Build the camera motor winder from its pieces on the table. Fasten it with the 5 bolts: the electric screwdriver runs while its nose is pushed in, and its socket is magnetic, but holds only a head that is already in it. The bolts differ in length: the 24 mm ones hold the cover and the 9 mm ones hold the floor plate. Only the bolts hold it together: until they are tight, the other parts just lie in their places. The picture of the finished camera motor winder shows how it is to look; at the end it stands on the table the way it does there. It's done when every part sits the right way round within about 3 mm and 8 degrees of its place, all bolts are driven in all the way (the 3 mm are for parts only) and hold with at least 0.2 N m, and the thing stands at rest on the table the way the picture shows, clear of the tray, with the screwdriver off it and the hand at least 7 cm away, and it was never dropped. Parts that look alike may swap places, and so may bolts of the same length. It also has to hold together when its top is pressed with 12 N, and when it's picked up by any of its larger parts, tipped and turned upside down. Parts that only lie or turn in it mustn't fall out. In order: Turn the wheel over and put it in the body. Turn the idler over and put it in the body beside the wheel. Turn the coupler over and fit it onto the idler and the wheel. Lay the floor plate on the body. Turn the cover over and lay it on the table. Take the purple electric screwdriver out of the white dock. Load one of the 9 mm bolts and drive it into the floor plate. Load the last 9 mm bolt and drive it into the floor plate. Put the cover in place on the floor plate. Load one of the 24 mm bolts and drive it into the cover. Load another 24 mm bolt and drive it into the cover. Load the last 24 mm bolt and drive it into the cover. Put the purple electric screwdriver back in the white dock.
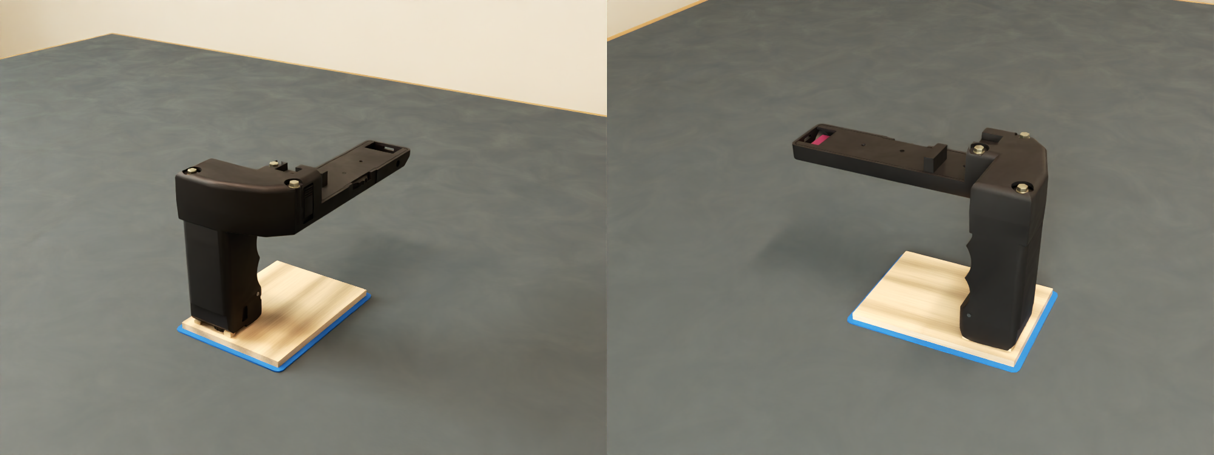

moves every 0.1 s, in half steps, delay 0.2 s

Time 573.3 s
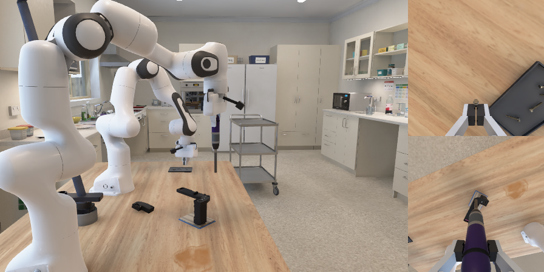C509 R511533522500600500471500404030e420466446 L471613679492596472439517577002e417474646

L528482393479488511500
L528486393480490513500e506498487
L528488393478490514500
L532486396478490514500
L533484397478490514500
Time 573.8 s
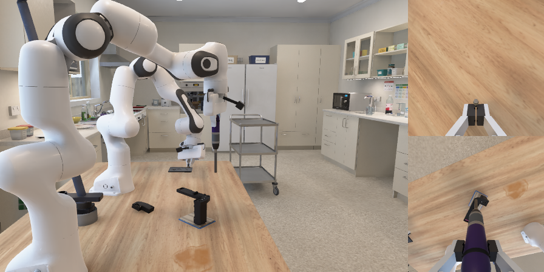C509 R511533522500600500471500404030e419466446 L479609651485587454429523566002e419472640

L529484398478490514500
L528484396478490514500
L529484395478490514500
L531484394479490515500
L531484394479490515500
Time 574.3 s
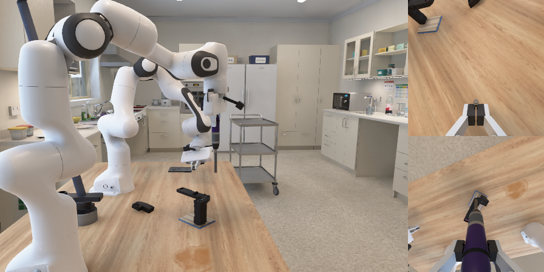C509 R511533522500600500471500404030e419466446 L487604624480575437420525555002e423473638

L534484395479492515500
L535486396479492515500e533522512
L533486397479492515500
L534484395480492517500
L534482395480492517500
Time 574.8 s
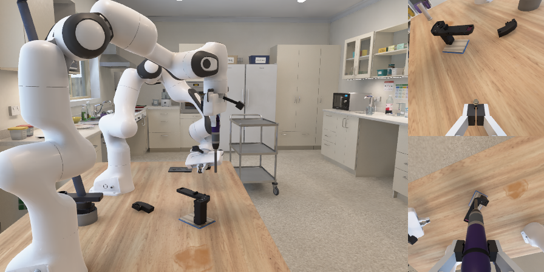C509 R511533522500600500471500404030e419466446 L496600596476559423413521544002e431477638

L532482396480494517500
L532484398480494517500
L529486398480494517500
L528488396480494517500e545544505
L528488393480494517500
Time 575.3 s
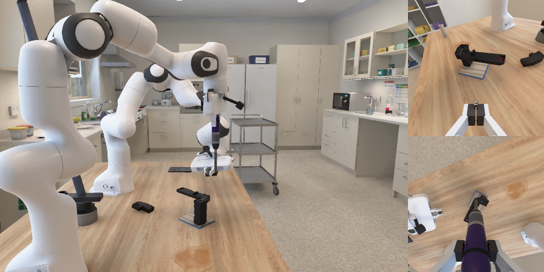C509 R511533522500600500471500404030e419466446 L504595569472540413408514536002e441485638

L529488395481494519500
L528486396481494519500
L524486401483496518500
L516488408485496514500
L506488419489496509500
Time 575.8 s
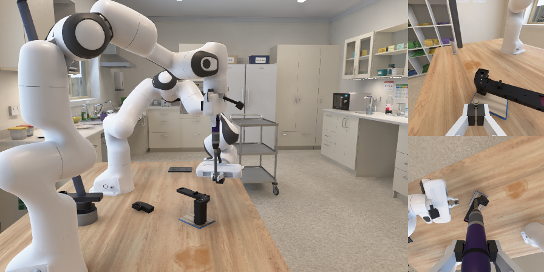C509 R511533522500600500471500404030e419466446 L512592541471520406405504531002e454497637

L496490432494498506500
L489492448
L490494464
L492496479
hold
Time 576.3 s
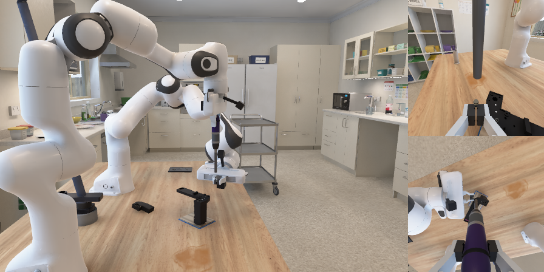C509 R511533522500600500471500404030e419466446 L512589523471511405404500530002e460503631

hold
L500500500
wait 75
L500500500500500500509
L500496500
L500494500
L501488502
L501482502500500500509
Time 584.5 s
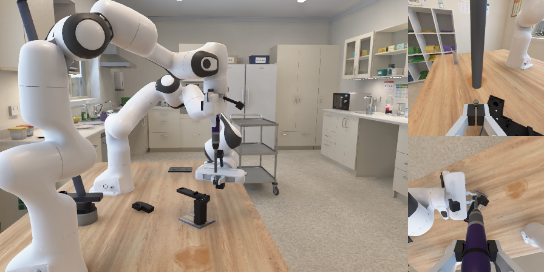C509 R511533522500600500471500404030e419466446 L511588522471512405404500529002e460503630

L500478500
L497480499
L497482499
L500484500
L499488498
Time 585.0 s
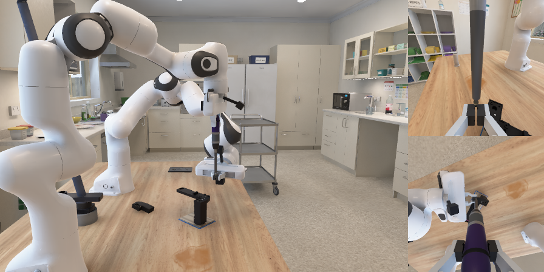C509 R511533522500600500471500404030e419466446 L511583522471512405404500529003e458500630

L500492500
L500490500
L500488500499500498509
L499488498
L499488498
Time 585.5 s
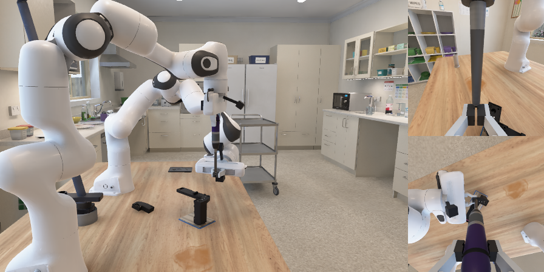C509 R511532523500600500471500404030e419466446 L511581522471512405404499529003e456498630

L500490500
L500492500
hold
L502496499
hold
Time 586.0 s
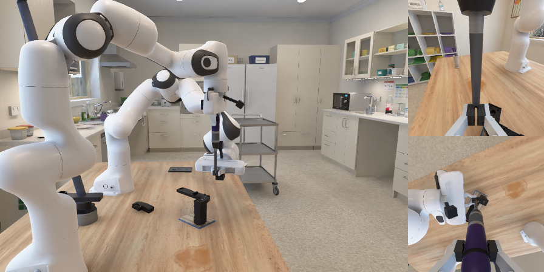C509 R511532522500600500471499404030e420466446 L511579522471512405404500529003e456497630

hold
R500498500500500500500 L500500500500500500500
hold
hold
hold
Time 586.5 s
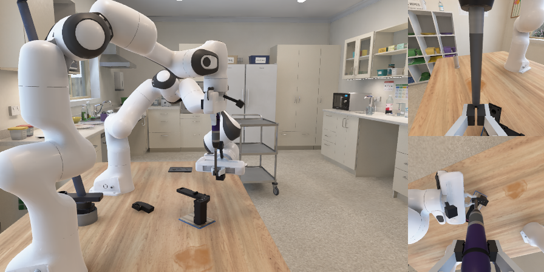C509 R511531523501600499471499404030e419466446 L511579522470512405405500530003e456497630

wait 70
L500498500500500500514
L500498500500500500511
hold
hold
hold
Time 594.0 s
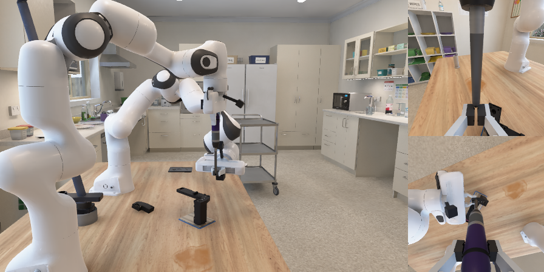C509 R511531522501600499471499404030e419466446 L511579522471512405405500530011e456497630

R500498496 L502504503
R498498492 L501506506
R494500487 L500512512
R491506482 L497518514502500499495
R487518482 L486530516506500499500
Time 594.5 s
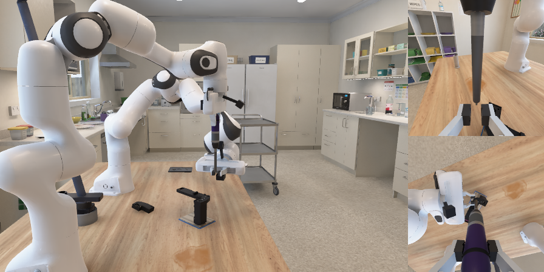C509 R511532522501600499471499404030e418466447 L512580522471512405404500530014e456497630

R479534485501500502500 L474536511511500498495
R474544485 L464542510512500497497
R474550485 L460544508512500497500
R474552488 L464542506512500497500
R475552490 L468536501510500496500
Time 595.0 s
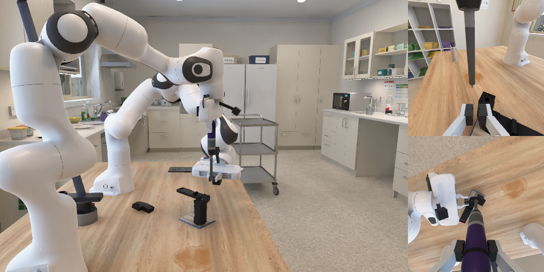C509 R506539517500600500471500404030e408465452 L507587526471518406404500530007e455496630

R480546491 L477530493506500499500
R488540491501502502500 L485526483504500500500
R492528495 L491520482
R498516497 L494516487
R500504500 L499512494
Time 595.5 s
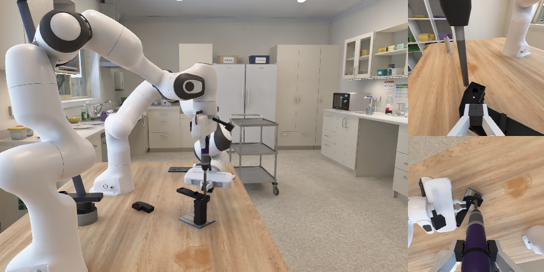C509 R501552515500600500471500404030e404465454 L499597525472525407404500529000e456497628

L500510496
hold
L501510497
hold
hold
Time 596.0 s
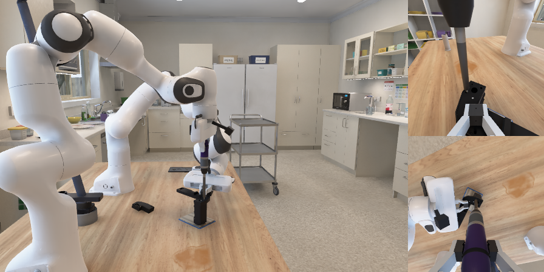C509 R501554514499600501470500405030e405465453 L499599523471527408405498530000e457498627

hold
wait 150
R500500500
R502502499
R502504499
R502504499
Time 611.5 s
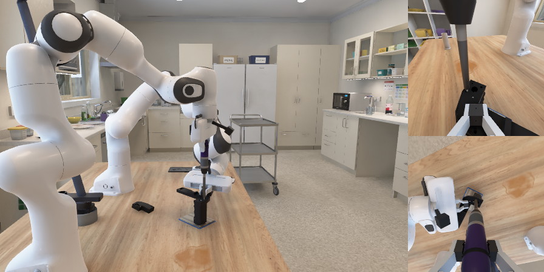C509 R501554514499600501470500405030e405465453 L499600523471528408404497529000e457498627

R502506499
R501506497
R499504498
R498502501
R500502500
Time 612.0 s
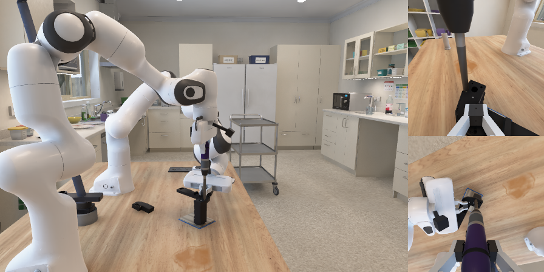C509 R501556514499600501470500405030e406465453 L499600523471528408405497529000e457498627

R500502500
hold
hold
hold
hold
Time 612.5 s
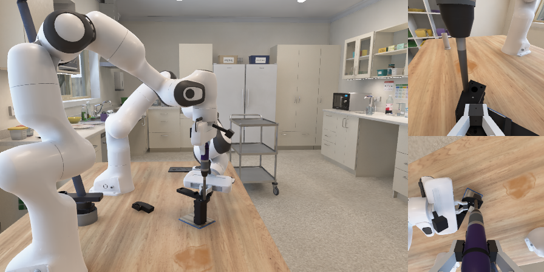C509 R501557514499600501470500405030e406465453 L499600523471528408405497529000e457498627

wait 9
R500500500
R500504500
R500506500
hold
R500506500
R500508500
hold
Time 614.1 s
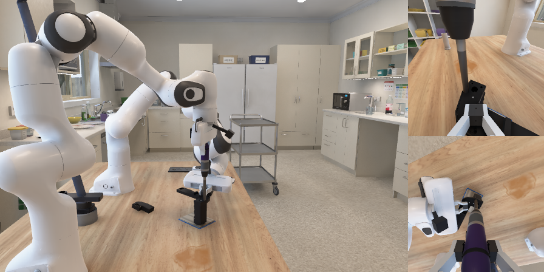C509 R501557514499600501470500405030e407465453 L499600523471527408405497529000e457498627

R499506498
R499508498
hold
R499508498
R499508498
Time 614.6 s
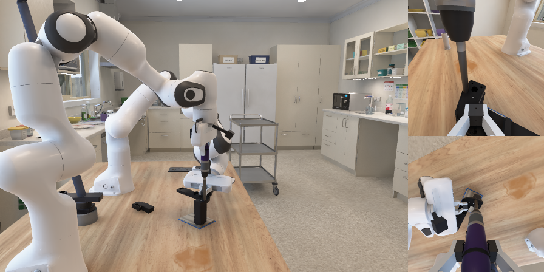C509 R501558514499600500470500405030e407465452 L499600523471527408404497529000e457498627

R499510498
hold
hold
hold
hold
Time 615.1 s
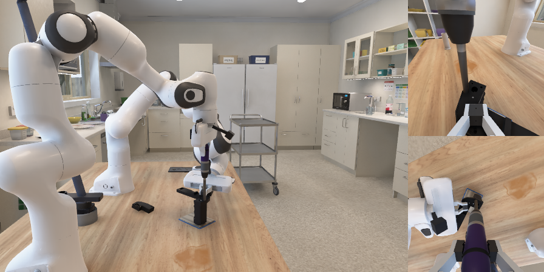C509 R501558514499600501470500405030e407465452 L499600523471527408405497529000e457498627

R500508500
hold
R499508498
R499508498500500500500
R499508498
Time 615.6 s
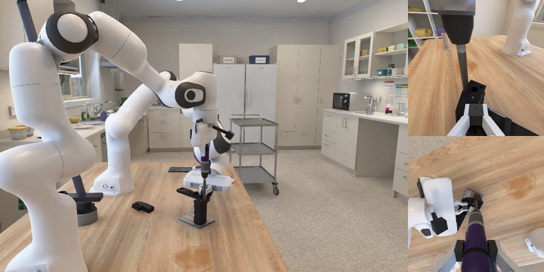C509 R501558514499600500470500404030e408465452 L499600523471527408404497529000e457498627

hold
hold
R499508498
hold
hold
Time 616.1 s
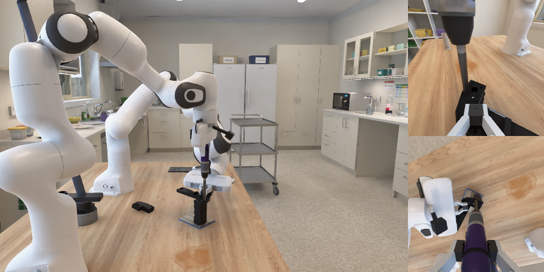C509 R501558514499600500470500404030e408465452 L499600523471527408404497529000e457498627

hold
hold
hold
hold
R499508498e524498471
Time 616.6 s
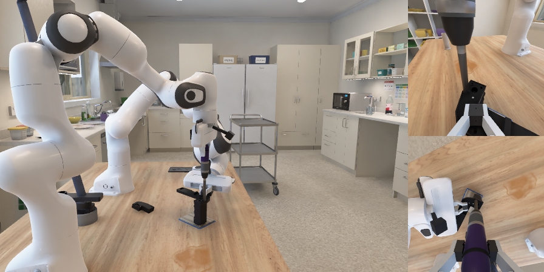C509 R501558514499600500470500404030e408465452 L499600523471527408404497529000e457498627

hold
hold
hold
hold
hold
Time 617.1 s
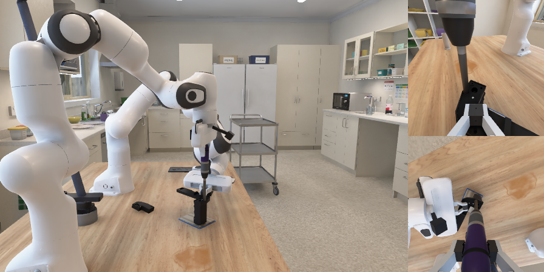C509 R501558514499600500470500405030e411465448 L499600523471528408404497529000e457498627

hold
R499510498
hold
R499510498
hold
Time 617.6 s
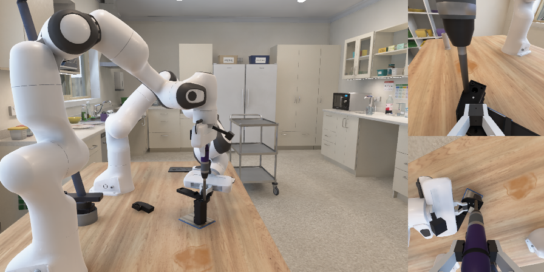C509 R501559514499600500470500405030e411465448 L499600523471528408404497529000e457498627

R499510498
hold
R499510498
hold
hold
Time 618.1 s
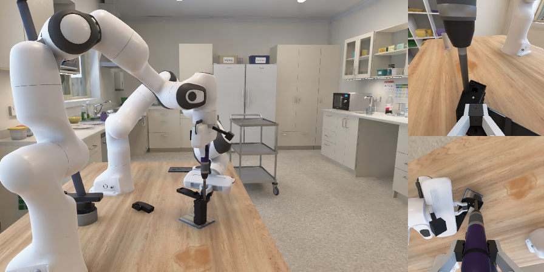C509 R501559514499600500470500404030e411465448 L499600523471528408405497530000e457498627

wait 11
R499506498
R499500498
R499494498
R499488498
R497480499
R500470500
R501466502
